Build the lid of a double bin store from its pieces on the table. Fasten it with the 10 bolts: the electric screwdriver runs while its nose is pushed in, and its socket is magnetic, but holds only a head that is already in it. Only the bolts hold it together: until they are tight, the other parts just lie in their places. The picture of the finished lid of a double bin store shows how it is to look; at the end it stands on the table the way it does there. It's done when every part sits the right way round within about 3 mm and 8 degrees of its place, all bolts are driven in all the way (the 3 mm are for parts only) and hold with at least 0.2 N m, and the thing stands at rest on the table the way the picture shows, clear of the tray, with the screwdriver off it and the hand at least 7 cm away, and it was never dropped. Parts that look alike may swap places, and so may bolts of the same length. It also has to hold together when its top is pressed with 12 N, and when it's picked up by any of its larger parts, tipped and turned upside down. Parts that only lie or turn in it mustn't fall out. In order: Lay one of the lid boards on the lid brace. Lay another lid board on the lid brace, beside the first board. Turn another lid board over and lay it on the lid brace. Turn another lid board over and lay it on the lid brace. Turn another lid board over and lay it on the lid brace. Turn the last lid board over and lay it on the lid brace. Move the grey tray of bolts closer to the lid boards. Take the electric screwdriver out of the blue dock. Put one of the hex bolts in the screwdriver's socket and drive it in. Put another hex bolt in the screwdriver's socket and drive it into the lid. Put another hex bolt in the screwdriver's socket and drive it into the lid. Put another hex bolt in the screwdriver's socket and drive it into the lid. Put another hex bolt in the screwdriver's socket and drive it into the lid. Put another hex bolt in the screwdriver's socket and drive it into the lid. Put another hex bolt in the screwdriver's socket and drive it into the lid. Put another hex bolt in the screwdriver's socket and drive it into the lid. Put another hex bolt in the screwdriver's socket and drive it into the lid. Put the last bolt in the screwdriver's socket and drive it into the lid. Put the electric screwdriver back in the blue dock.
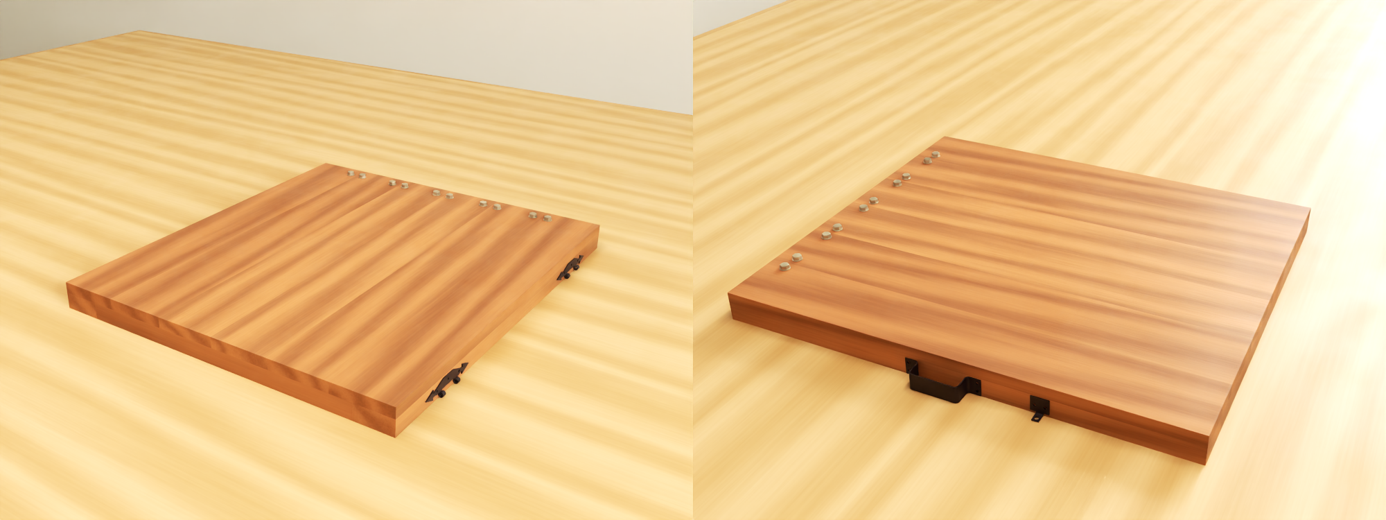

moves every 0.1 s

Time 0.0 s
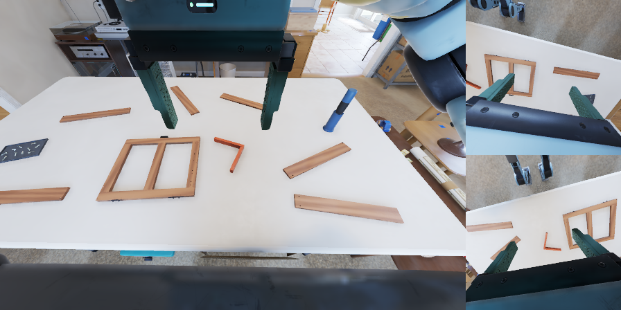C552 R495532291500600500400500502110e564512296 L382532289500600500400500502110e363497217 E501552

hold
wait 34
R500500500500500500460 L500500500500500500460
R500500500500500500460 L500500500500500500460
R500500500500500500460 L500500500500500500460
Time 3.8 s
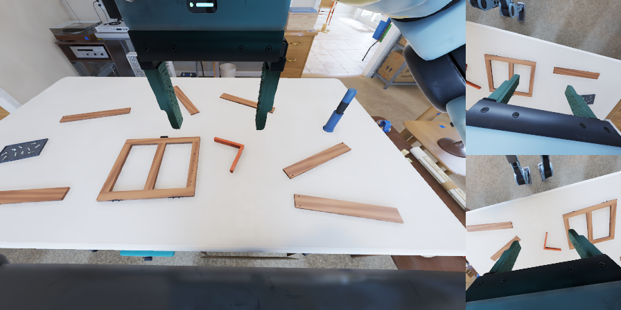C552 R495532291500600500400500502089e564512296 L382532289500600500400500502084e363497217 E501552

R500500500500500500466 L500500500500500500470
hold
hold
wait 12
L499501499
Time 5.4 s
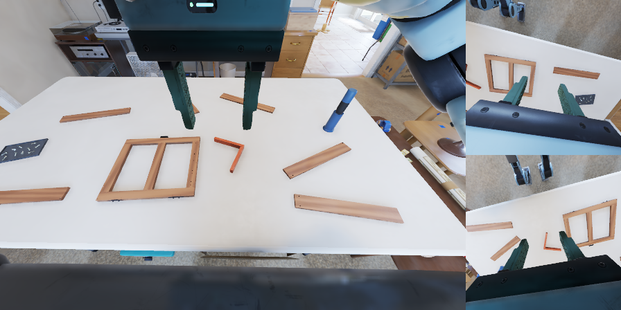C552 R495532291500600500400500502062e564512296 L382532289500600500400500502062e363497217 E501552

L498502499500499499500
L497504498501498499500
L496506497501497498500
L496507497501496497500
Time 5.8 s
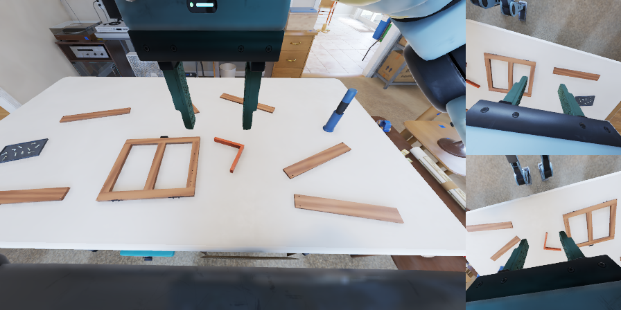C552 R495532291500600500400500502062e564512296 L381533288502600501400502499062e362500216 E501552

L496509497501496497500
L496511496501496497500
L497512497501496496500
L498514498501496496500e493519497
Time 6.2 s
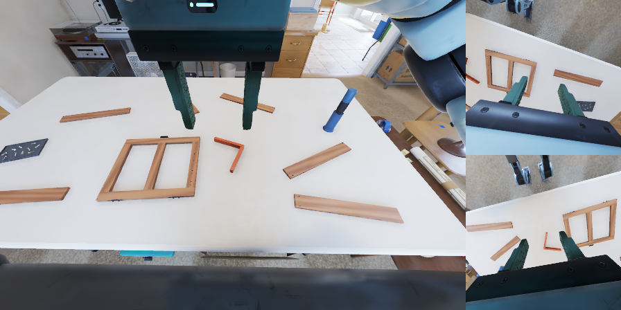C552 R495532291500600500400500502062e564512296 L379538287507600503401507493062e359507214 E501552

L500515499501495496500e492522499
L502516500501496495500e492524501
L504517502501497495500e493524503
L507518504500497495500e493525506
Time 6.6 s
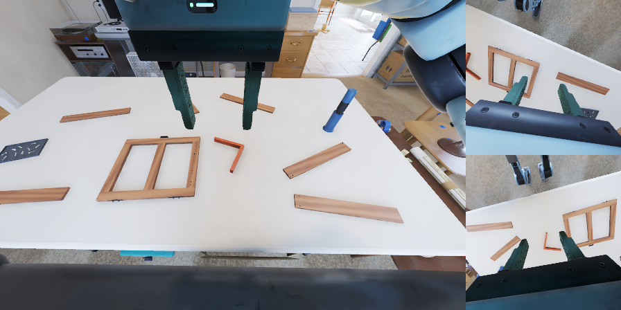C552 R495532291500600500400500502062e564512296 L380545287514599505402515487062e356517214 E501552

L511517506500498496500e494525509
L514515508501499496500e495524512
L517514510501500496500e496524515
L519512511501501497500e497521518
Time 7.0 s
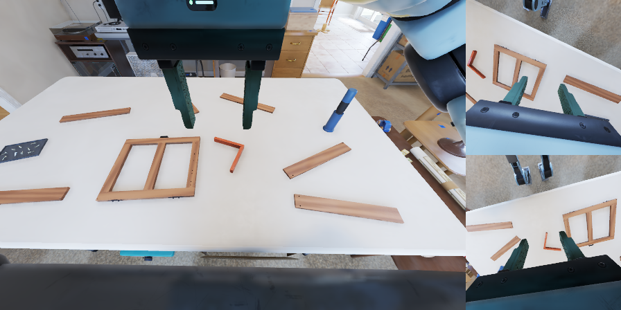C552 R495531291500600500400500502062e564511296 L386551290520598507403521485062e353527219 E501552

L522512512501502498500
L524508513502502499500
L525506513501502500500e501513525
L525503513502503501500e502509527
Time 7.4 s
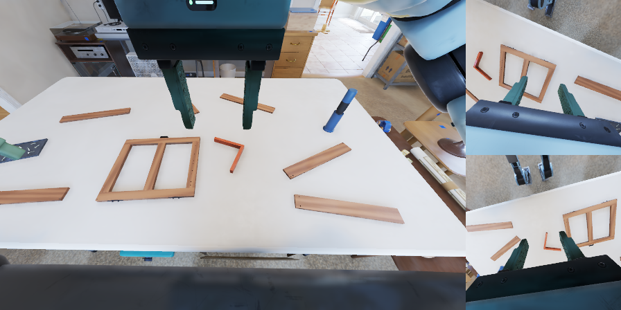C552 R495532291500600500400500502062e564512296 L396556296522597508403523488062e353535229 E501552

L526502513502504502500e504504526
Re499503500 L526500511502503503500e505501526
L525498510503503504500e505497524
L526491510504503505500e507493527
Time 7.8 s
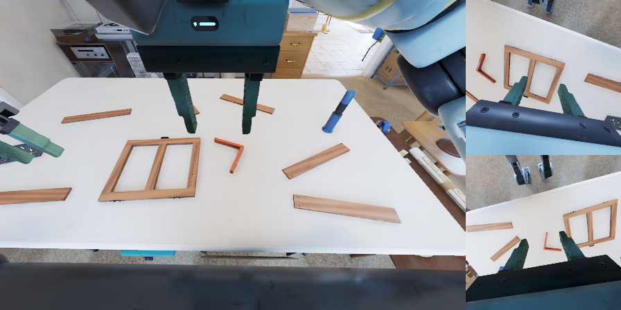C552 R495534292500600500400500502062e564514297 L407559301518598509402519494062e355539240 E501552

Re499499499 L525490509504503505500e507489524
L521497507503503505500e507491520
L519492506504503506500e507488520
L517492505504502505500e507486516
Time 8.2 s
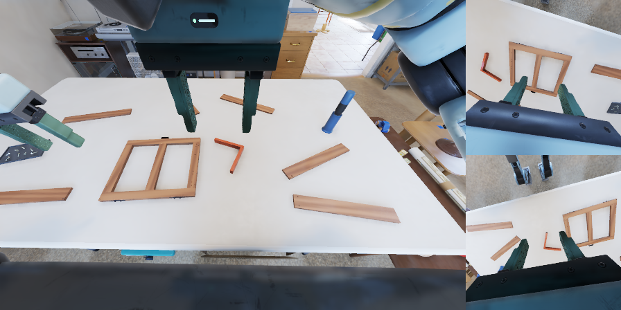C552 R495534292500600501400500502062e564513297 L417556305510598515401511499062e359535250 E501552

Re499505500 L514496504503501505500e506489513
L511495503503501505500
L509495502502501504500e506491509
Re500498499 L507495502502501503500
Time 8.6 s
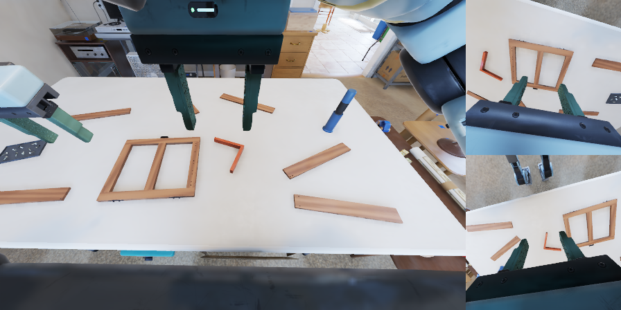C552 R495531291500600500400500502062e563512296 L422551305504598518400504501062e361527255 E501552

L505496501502501503500
L504497501502501502500
L503501501
hold
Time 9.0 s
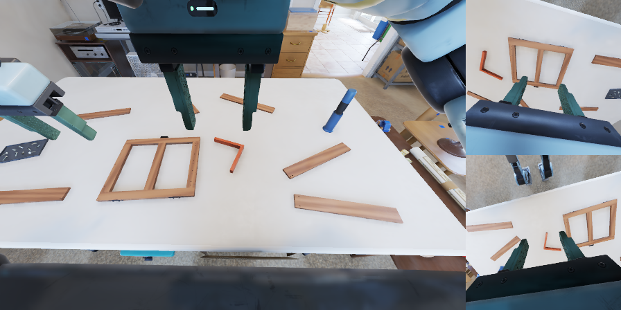C552 R495532291500600500400500502062e564512296 L424551306501598521400500502062e362525256 E501552

hold
hold
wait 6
R500500501
R499501502501500501500
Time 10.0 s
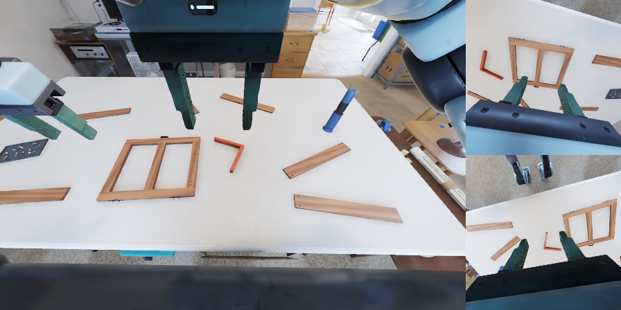C552 R495532292500600501400500502062e564512296 L424551306501598521400500502062e362525256 E501552

R497502505502499503500
R495502507502498504500e505500500
R494502510503498505500
R493503513505497507500e508501500
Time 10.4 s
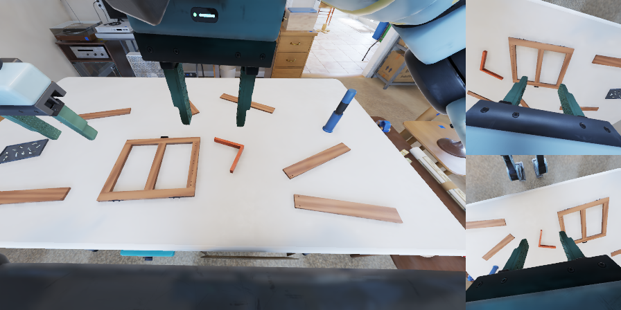C552 R493533295493600505400493499062e565513296 L424551306501598521400500502062e362525257 E501552

R493504515506496508500
R492502518507496508500e511501499 L500499500
R491501521508495509500
R490500524510494510500e514502499
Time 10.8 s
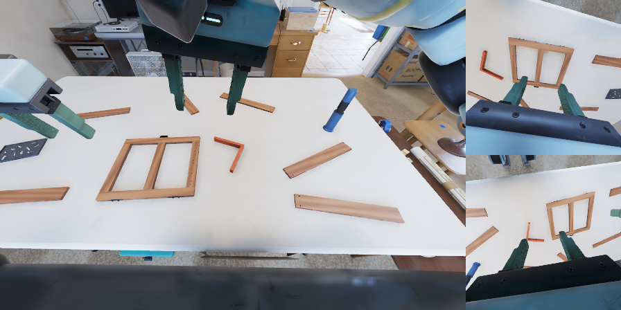C552 R489533304479597515402481490062e570513296 L424550306501598521400500502062e363525257 E501552

R491500527513493511500
R492498530515492510500e517503499
R492496532516491510500e517502498
R493493533519490510500e519503498
